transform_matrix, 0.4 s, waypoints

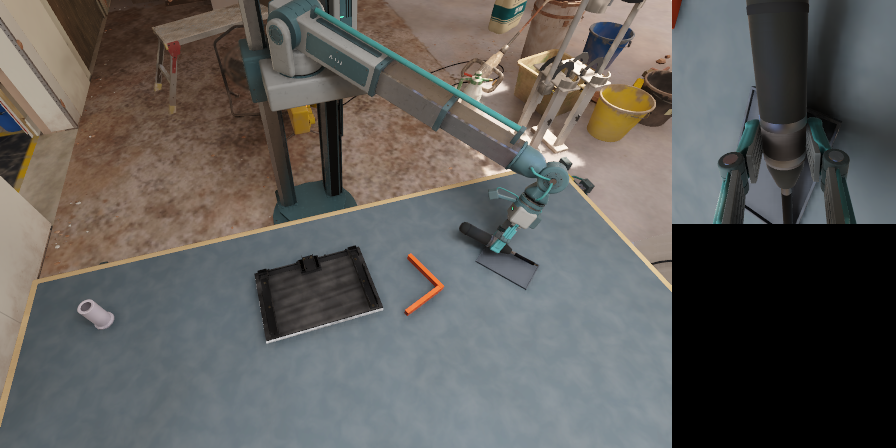R 725 395 42, 15 -47 -87, -76 51 -41, 34. Base. Camera 1177 -179 909, -59 14 -79, 27 96 -3
matrix: -0.635 -0.758 0.150 0.725 -0.721 0.512 -0.468 0.395 0.277 -0.406 -0.871 0.042; gripper: 0.034
base: 0.000 0.000 0.000

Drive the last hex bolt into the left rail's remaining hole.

matrix: -0.627 -0.767 0.135 0.719 -0.715 0.498 -0.491 0.388 0.309 -0.404 -0.861 0.049; gripper: 0.000
